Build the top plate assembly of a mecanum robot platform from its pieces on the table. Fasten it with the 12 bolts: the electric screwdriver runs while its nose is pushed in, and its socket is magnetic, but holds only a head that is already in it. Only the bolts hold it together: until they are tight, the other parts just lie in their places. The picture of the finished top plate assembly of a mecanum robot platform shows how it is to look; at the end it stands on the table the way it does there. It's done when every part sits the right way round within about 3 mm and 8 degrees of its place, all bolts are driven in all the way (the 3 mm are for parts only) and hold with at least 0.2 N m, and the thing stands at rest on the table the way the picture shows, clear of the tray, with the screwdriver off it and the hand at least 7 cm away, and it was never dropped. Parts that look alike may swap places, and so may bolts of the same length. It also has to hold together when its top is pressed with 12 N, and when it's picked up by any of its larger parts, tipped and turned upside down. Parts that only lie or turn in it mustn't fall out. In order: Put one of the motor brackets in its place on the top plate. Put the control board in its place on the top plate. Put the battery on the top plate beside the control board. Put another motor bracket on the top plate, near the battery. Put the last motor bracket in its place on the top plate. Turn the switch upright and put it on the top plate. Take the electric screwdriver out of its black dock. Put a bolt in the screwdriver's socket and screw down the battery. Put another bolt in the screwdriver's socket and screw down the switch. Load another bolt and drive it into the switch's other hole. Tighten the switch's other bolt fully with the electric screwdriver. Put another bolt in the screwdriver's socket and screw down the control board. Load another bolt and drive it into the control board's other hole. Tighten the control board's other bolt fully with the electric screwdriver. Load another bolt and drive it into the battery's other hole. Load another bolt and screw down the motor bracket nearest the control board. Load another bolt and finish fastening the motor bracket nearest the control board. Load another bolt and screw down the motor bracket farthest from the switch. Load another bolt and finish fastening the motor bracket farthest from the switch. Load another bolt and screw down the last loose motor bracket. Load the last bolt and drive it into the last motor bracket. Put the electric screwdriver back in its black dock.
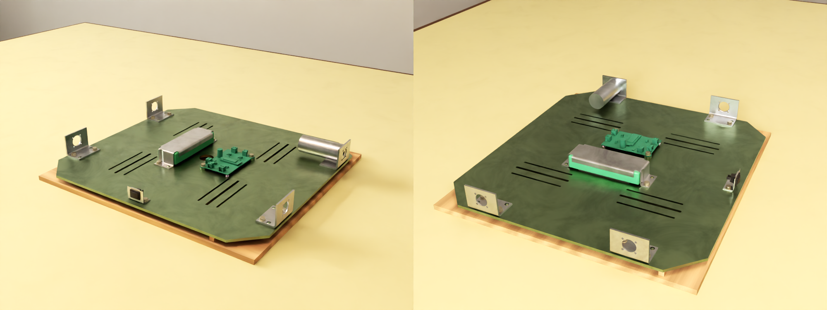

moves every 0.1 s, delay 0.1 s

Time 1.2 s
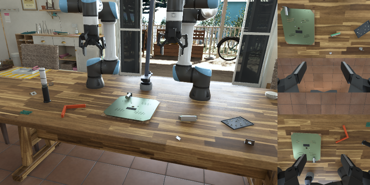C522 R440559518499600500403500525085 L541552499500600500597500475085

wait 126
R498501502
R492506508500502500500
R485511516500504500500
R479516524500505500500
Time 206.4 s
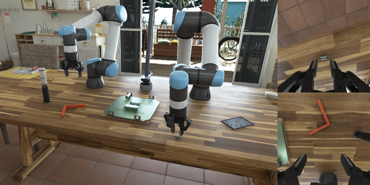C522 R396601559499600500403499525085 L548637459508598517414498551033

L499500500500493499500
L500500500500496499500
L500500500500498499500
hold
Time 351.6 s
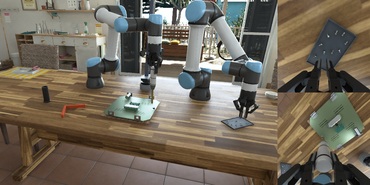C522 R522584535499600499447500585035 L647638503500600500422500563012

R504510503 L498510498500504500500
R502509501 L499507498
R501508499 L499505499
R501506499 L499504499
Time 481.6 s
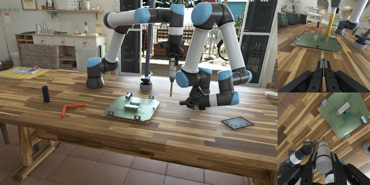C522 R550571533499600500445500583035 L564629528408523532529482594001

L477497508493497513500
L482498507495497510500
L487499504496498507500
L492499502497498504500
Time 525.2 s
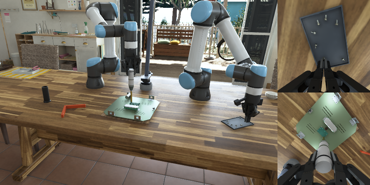C522 R488594558500600499412500452035 L653642500500600500486500599001

hold
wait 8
R500503500
R500501500
R499500500
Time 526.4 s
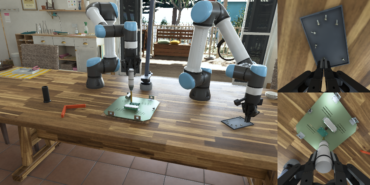C522 R488594558500600499412500452035 L653642500500600500486500599001

R499499501
R500499500
R500499500
hold
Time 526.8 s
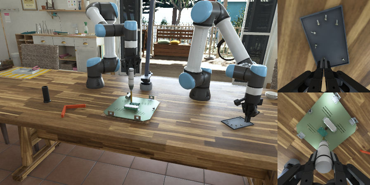C522 R488593558500600499412499452035 L653642500500600500486500599001

hold
hold
hold
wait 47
R500498500 L498495501500500501500
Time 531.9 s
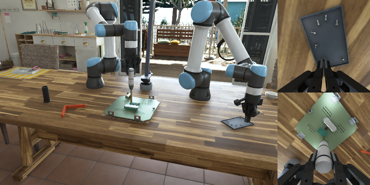C522 R488593558500600499412500452035 L653642500500600500486500599001

R500496501 L496486501501501502500
R500490501 L489483503502504505500
R500482500 L478489506503507511500
R507477495 L470495509504509515500
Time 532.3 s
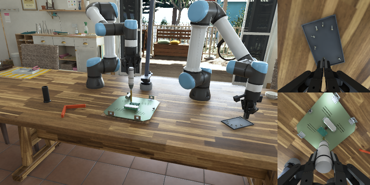C522 R488590558499600499412499452035 L649637501495600501490498599001

R520475490 L468497511505510516500
R532478486 L467497511504510516500
R540483483500501500500 L466497511504509517500
R542487482 L465497511504508518500
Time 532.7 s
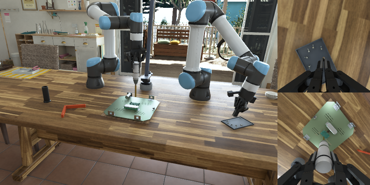C522 R498581554499600499412498453035 L635635506474596509506492600001

R543488482 L464498512504508519500
R543487483 L463498512504508519500
R542487483 L462497512504507519500
R540488483499501498500 L462496512503506518500
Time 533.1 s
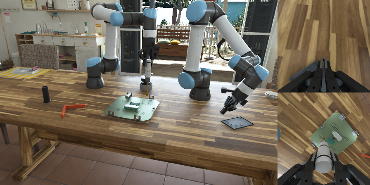C522 R517576546498600499412498453035 L620634511451585519520490597001

R540488483 L462496512503506519500
R541487483 L461496513503505520500
R540487482 L460496513503504520500
R539488483 L458495513504503520500
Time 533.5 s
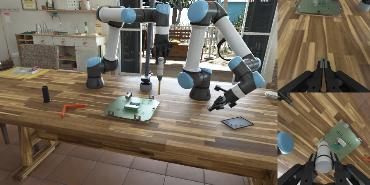C522 R534570539500600499411499454035 L603632516433569526530493595001

R535491485 L459495513504502519500
R527496489 L458496513503501519500
R515504494 L457496514503499520500
R506508497 L456496515504498520500
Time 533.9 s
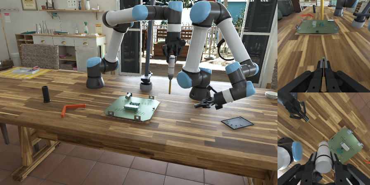C522 R548568534500600499411499454035 L585631521418547532535498594001

R502507499 L454495515505497519500
R500504500 L454494515505496518500
R500502501 L456495514504495516500
R500501500 L463496512504495513500
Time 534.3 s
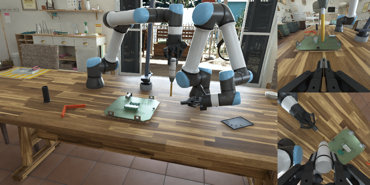C522 R549571533500600499411500454035 L565628528407521531531501595001

R500500500 L473498509503496509500
L482499506502497506500
L488500503502498504500
L492500502
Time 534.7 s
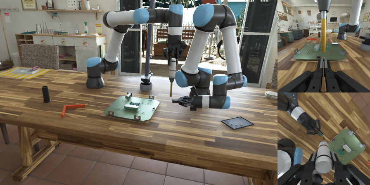C522 R549571533500600499411500454035 L554627531404508527527501596001

L496500502501499501500
L498500501
L499500500
hold
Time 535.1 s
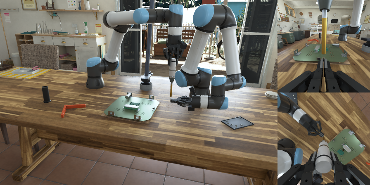C522 R549571533500600499411500454035 L552627531404507525526500597001

L500499500
hold
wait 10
R499500500
R498503501
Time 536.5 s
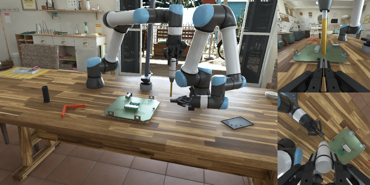C522 R549572533500600499411500454035 L552627531404507526526500597001

R498505501
R499503500 L500501500
R499502500
R500501500
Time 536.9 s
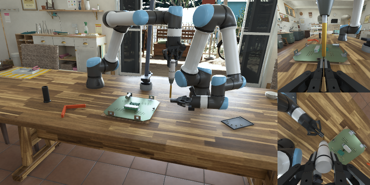C522 R548574534500600499411500454035 L552627531404507526526500597001

hold
R501500500
R501500500
R502500499
R502500499 L500499500
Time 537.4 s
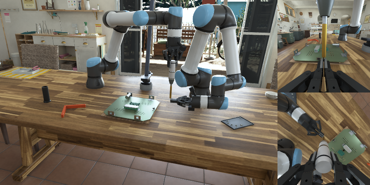C522 R549574534500600499411500454035 L552628531404507526526500597001

hold
R501500500
hold
hold
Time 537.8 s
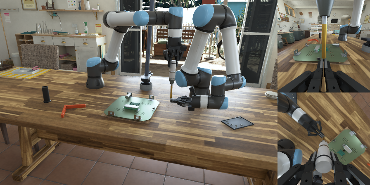C522 R549574533500600498411500454035 L552627531404507526526500597001

hold
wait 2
R500499500500502500500
R500499500500506500500
R500500500500510500500
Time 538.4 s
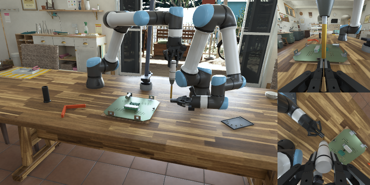C522 R549574533500600498410500456035 L552627531404507526526500597001

R500500500500515500500
R501500501500518500500
R501500501500519500500
R501500500500518500500
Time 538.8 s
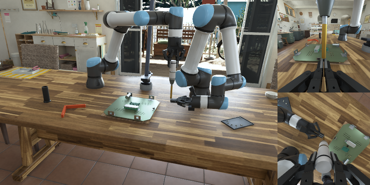C522 R550574533500600498402500478035 L552627531404507526526500597001

R500500500500518500500
R500500500500519500500
R500500500500519500500
R500500500500518500500
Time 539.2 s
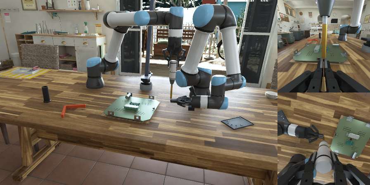C522 R550574533500600498400500506035 L552627531404507525526500597001

R500500500500519500500 L500499500500500501500
R501500500500519501500
R501500500500518501500
R501500500500518500500
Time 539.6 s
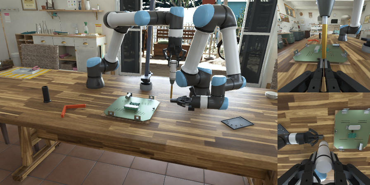C522 R550574533499600498407500537035 L552627531403506525526500597001

R500499500500519500500
R501499500500519500500 L501500500500500499500
R501500500500518500500 L501500500499500497500
R500500500500518501500 L501500499499500496500
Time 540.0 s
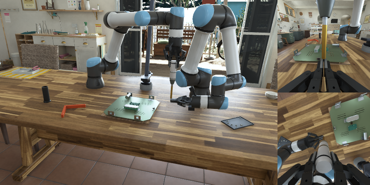C522 R550574533499600498421500561035 L553627532404508526526500597001

R500499500500518500500 L501499499498500495500
R499499500500518500500 L501499499498499494500
R500499500500516501500 L501499499498499493500
R500500500501512501500 L501499499498500493500
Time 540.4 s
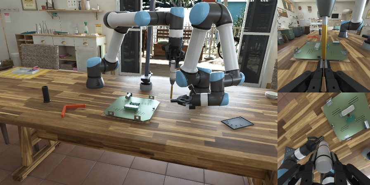C522 R550574533500600498437501578035 L553627531404516525525500597001

R499500500501508501500 L501499500498500495500
R499500500501505500500 L501499500499500497500
L501500500500500498500
R500500500500501501500
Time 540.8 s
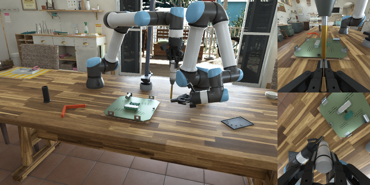C522 R550574533500600499446501584035 L553627531406523525525500597001

hold
R499499500
hold
hold
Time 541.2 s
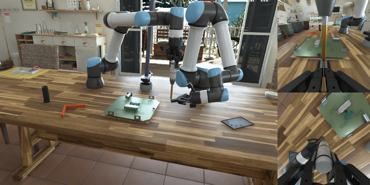C522 R550575533500600498447501585035 L553627531406524525525500597001

hold
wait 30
L500500500500500500514
L500500500500500500512
hold
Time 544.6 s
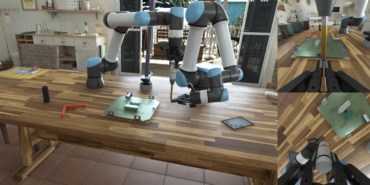C522 R550575533499600499447501585035 L553627531406524525525500597016

hold
hold
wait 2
R500495501 L502499499
R499491501 L505499499500500500482
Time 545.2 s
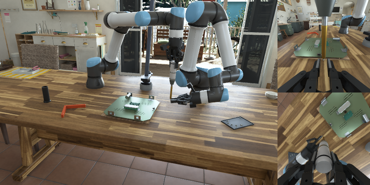C522 R550575533499600499447501585035 L553627531406524525525500597018

R489492499 L513498496499501498500
R475497498 L522498492498502496500
R463502498 L532499487497503492500
R456505499 L539502484496505488500
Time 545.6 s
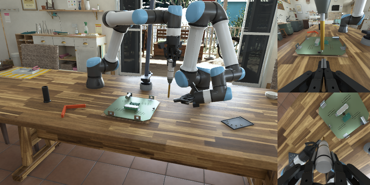C522 R543573532499600498447501585035 L560626529407528525527501596000

R453507498 L543503482495506484500
R453507496 L543504482495505483500
R452507495 L542504482495504483500
R451508496 L541505482494503483500
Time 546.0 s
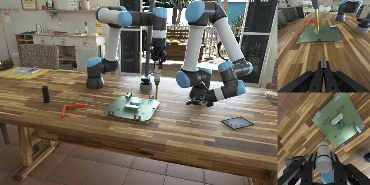C522 R525576531500600498447501585035 L577627522416547528533501595000

R454507497 L541505482494502482500
R458506498 L541504482495501481500
R468504499 L540503482496500481500
R478504499 L540503483495499481500
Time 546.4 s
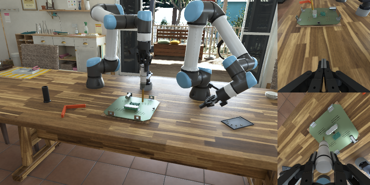C522 R506580530499600499447501585035 L594629515432568526535499594000

R488505499 L539503483495498482500
R495505499 L538503482495498482500
R500503500 L536503483495497482500
R501502500 L537503483495496482500
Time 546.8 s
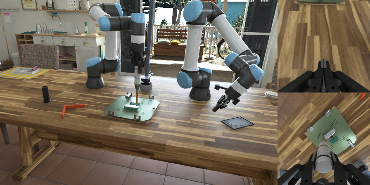C522 R499582529499600499447501585035 L611630508451585520532497595000

R501501500 L536503484495495482500
L536504483494495482500
L535503483494494482500
L535502484495494483500
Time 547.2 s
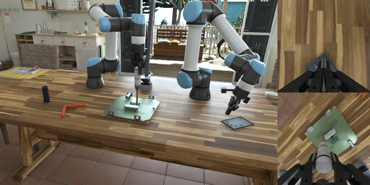C522 R499583529499600499447501585035 L627632501473596511525496597000

L531501486495494485500
L527501488495494487500
L520503491496496489500
L513505494497497493500
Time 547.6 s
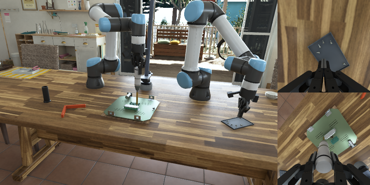C522 R499583529499600499447501585035 L641632494495600502514499599000

L506506497498498496500
L502506498
L500505499
L500504500
